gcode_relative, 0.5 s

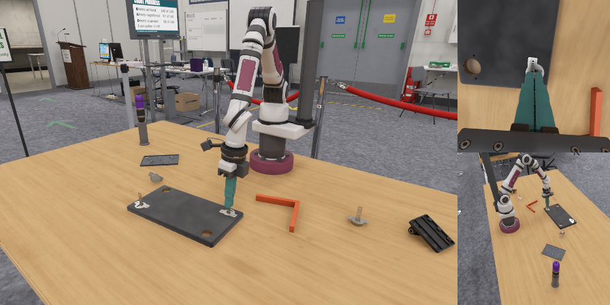R 375 84 808, 1 -10 -100, -99 -11 0, 0. Camera 907 504 1232, -73 -57 -38, -62 79 0

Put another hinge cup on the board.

G91 G1 X0.3 Y-0.1 Z0.1 A-0.1 B-0.2 C0.0 S11.2
